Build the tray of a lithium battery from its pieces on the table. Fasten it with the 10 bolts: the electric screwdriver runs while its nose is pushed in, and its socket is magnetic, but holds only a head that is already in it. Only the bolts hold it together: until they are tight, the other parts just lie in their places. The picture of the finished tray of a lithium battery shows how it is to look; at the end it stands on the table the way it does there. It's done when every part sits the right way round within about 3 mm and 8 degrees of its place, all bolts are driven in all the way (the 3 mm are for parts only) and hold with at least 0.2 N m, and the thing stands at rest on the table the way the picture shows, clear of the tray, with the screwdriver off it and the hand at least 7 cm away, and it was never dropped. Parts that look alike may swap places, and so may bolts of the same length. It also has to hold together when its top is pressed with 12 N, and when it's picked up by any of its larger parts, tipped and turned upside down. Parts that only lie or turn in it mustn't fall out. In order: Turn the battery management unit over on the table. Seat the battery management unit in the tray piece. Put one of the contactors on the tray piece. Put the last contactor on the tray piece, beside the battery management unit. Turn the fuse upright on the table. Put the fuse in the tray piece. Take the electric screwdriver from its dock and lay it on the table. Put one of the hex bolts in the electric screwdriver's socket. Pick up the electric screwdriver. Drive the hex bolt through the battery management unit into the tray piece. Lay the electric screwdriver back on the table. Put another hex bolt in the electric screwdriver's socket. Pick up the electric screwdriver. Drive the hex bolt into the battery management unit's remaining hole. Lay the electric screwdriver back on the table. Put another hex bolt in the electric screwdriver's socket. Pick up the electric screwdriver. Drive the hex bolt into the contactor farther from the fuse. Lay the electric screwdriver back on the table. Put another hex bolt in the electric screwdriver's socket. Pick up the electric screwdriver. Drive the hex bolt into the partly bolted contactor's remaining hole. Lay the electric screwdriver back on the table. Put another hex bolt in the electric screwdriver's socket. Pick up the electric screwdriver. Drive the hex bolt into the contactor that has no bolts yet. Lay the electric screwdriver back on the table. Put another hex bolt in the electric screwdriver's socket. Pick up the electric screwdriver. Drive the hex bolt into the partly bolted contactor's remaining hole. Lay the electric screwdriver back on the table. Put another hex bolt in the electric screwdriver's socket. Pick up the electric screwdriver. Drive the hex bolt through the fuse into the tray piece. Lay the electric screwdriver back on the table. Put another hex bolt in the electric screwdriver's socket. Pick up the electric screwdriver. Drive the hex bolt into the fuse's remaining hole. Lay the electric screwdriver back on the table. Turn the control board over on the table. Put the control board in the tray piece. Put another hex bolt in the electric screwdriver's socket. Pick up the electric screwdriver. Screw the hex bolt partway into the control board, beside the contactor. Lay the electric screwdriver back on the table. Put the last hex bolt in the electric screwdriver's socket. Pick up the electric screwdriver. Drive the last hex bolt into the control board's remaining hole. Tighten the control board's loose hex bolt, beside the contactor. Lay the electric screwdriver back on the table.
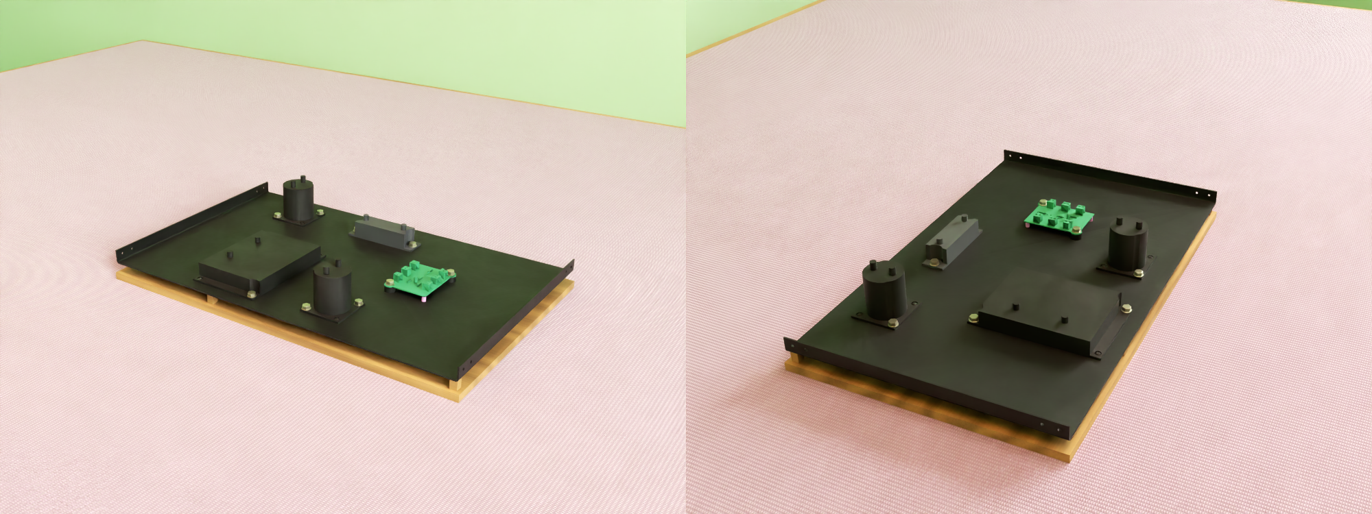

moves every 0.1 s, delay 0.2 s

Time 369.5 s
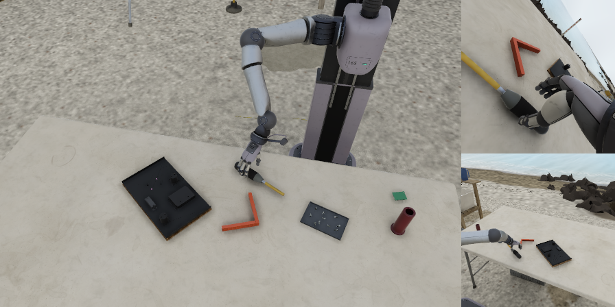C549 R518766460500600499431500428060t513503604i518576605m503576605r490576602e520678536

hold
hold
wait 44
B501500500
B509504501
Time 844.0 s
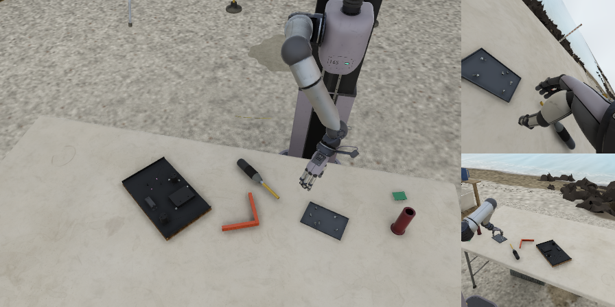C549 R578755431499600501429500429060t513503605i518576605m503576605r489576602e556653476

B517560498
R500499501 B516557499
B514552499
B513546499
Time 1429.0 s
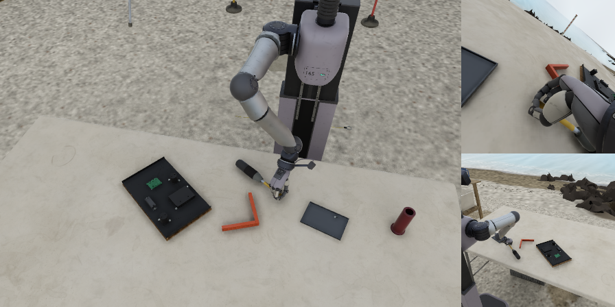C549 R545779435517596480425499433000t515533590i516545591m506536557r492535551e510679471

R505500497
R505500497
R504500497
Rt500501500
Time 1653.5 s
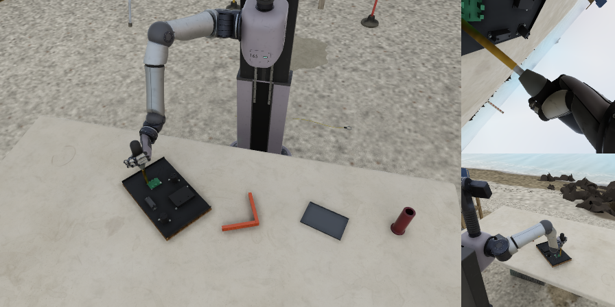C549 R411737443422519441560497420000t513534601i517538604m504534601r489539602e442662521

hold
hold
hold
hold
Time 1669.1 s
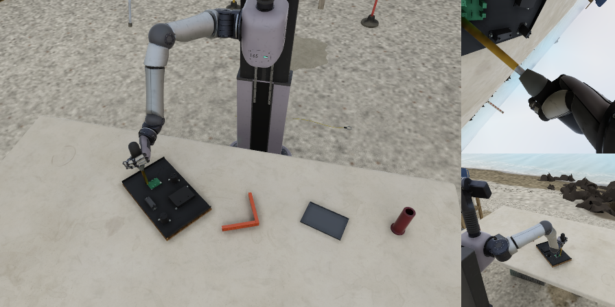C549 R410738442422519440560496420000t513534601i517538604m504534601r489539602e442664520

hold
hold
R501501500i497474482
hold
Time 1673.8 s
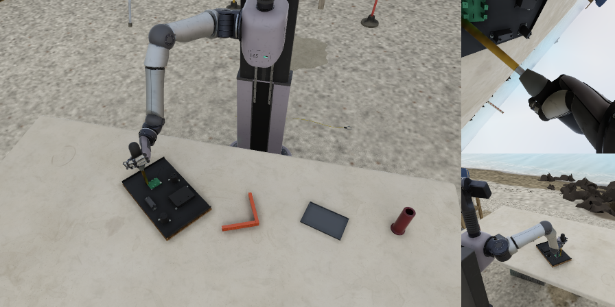C549 R410739442422519440560496420000t512534601i517538604m504534601r489539602e442665520

R501502500
hold
R501502500
hold
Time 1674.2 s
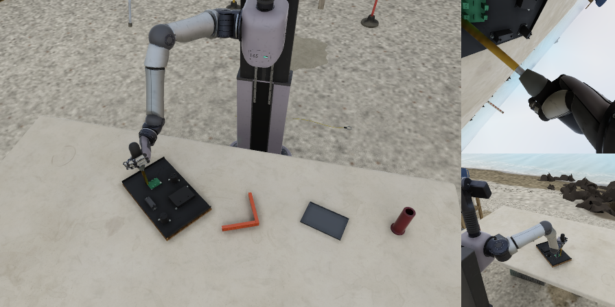C549 R410739442422519440560496420000t512534601i517538604m504534601r489539602e442665520

R501503500
hold
R500502500
hold
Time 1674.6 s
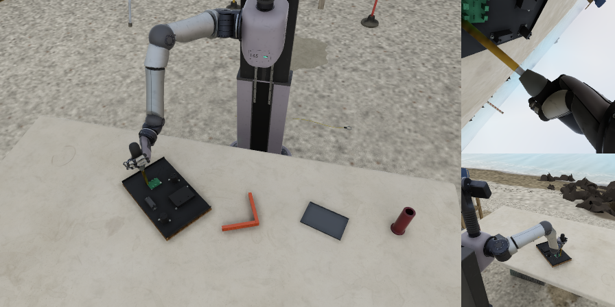C549 R410739442422519440560496420000t512534601i517538604m504534601r489539602e442665520

hold
hold
hold
hold
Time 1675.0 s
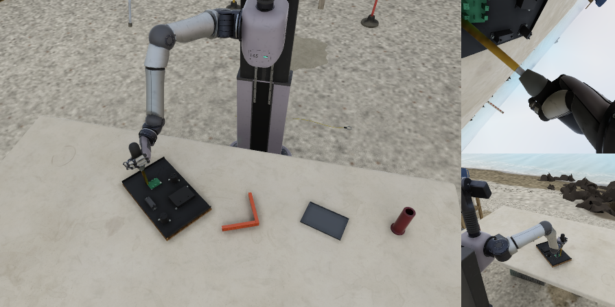C549 R410739442422519440560496420000t513534601i517538604m504534601r489539602e442665520

Re527498476
hold
R501501499500500501500
hold
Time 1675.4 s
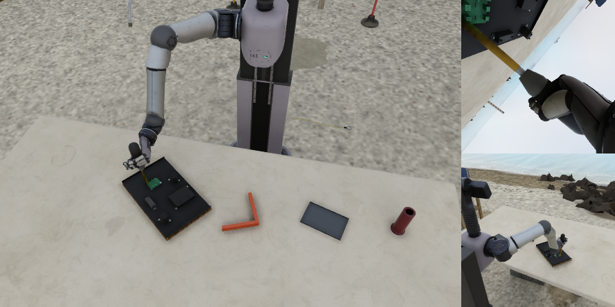C549 R410739442422519440560496420000t513534601i517538604m504534601r489539602e448664515

hold
hold
hold
R502502500
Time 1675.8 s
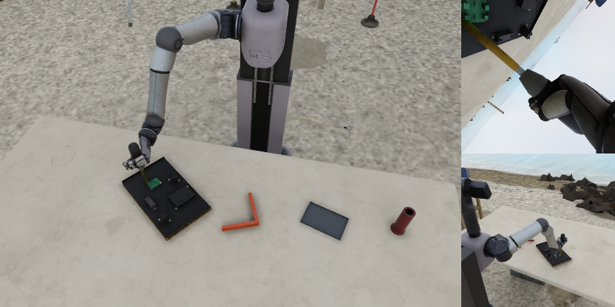C549 R410739442422519440560496420000t513534601i517538604m504534601r489539602e449664514

hold
hold
hold
hold
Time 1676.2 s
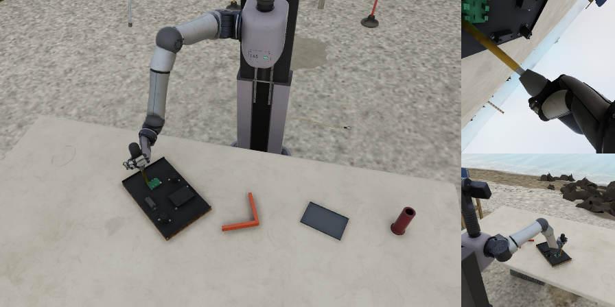C549 R410739442422519441560496420000t513534601i517538604m504534601r489539602e449664514

hold
hold
hold
hold
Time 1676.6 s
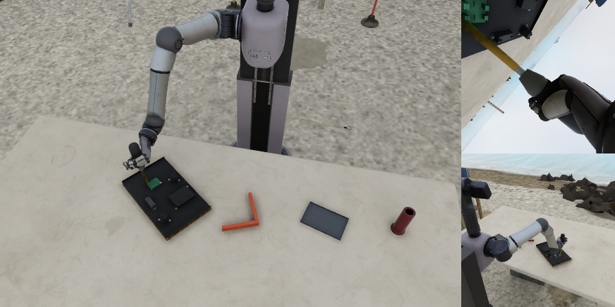C549 R410739442422519441560496420000t513534601i517538604m504534601r489539602e449664514

hold
hold
hold
hold
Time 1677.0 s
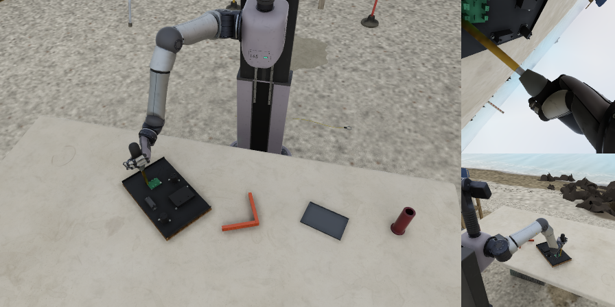C549 R410739442422519441560496420000t513534601i517538604m504534601r489539602e449664514

hold
hold
hold
hold
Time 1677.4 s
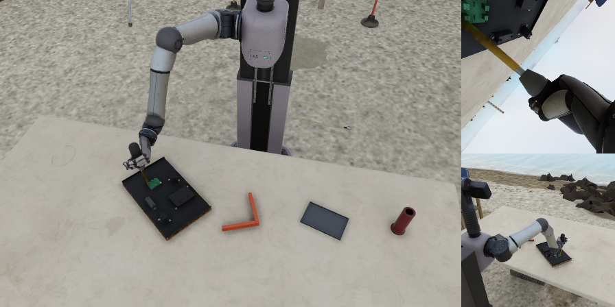C549 R410739442422519441560496420000t512534601i517538604m504534601r489539602e449664514

hold
hold
hold
hold
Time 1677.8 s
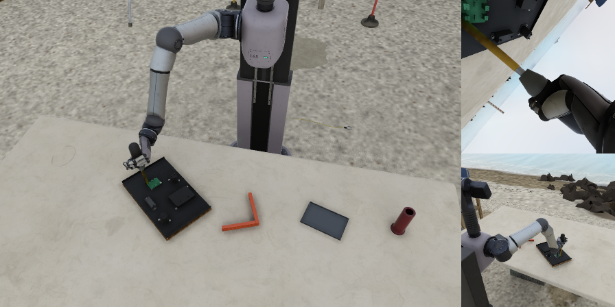C549 R410739442422519441560496420000t512534601i517538604m504534601r489539602e449664514

hold
hold
hold
hold
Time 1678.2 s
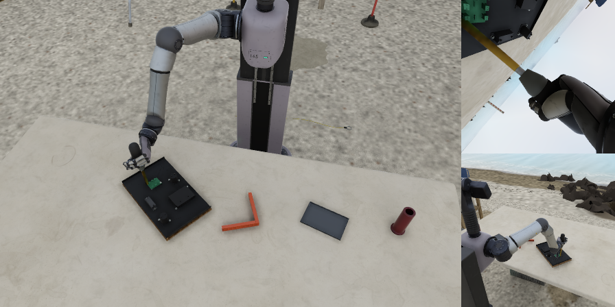C549 R410739442422519441560496420000t512534601i517538604m504534601r489539602e449664514

hold
hold
hold
hold
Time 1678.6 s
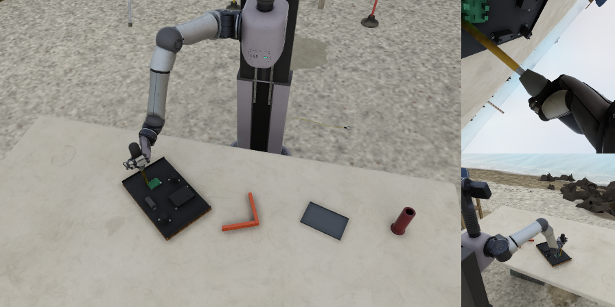C549 R410739442422519441560496420000t512534601i517538604m504534601r489539602e449664514

hold
hold
hold
hold
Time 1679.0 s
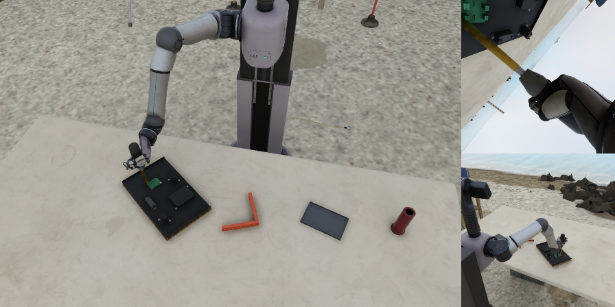C549 R410739442422519441560496420000t512534601i517538604m504534601r489539602e449664514

hold
hold
hold
hold
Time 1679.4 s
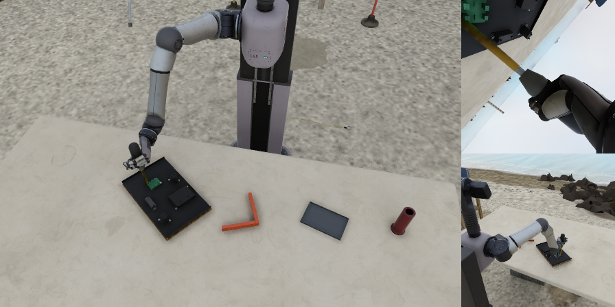C549 R410739442422519441560496420000t512534601i517538604m504534601r489539602e449664514

hold
hold
hold
hold
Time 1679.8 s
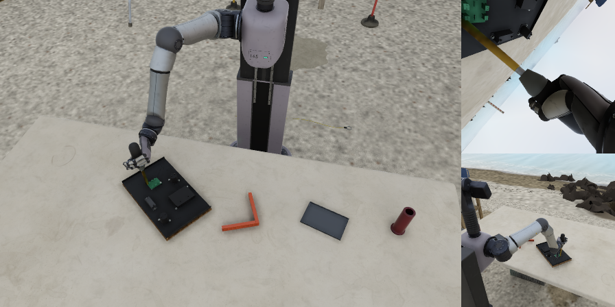C549 R410739442422519441560496420000t512534601i517538604m504534601r489539602e449664514

hold
hold
hold
hold
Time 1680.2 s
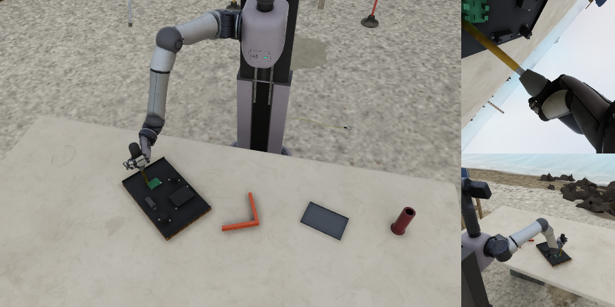C549 R410739442422519441560496420000t512534601i517538604m504534601r489539602e449664514

hold
hold
hold
hold
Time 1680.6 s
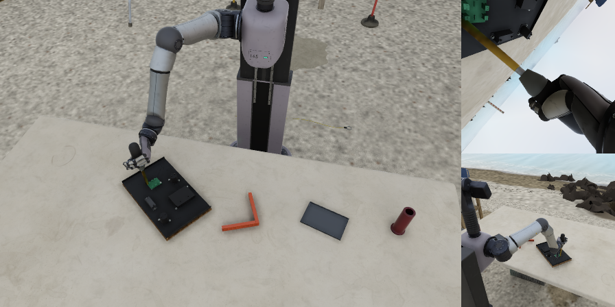C549 R410739442422519441560496420000t512534601i517538604m504534601r489539602e449664514

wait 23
R501499500
R502496500
R502494500
R502492500
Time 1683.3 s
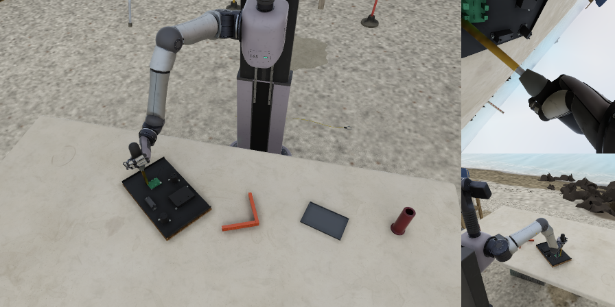C549 R410739442422519441560496420000t512534601i517538604m504534601r489539602e449663514

R504490500
R506487500
R511487502
R515488502
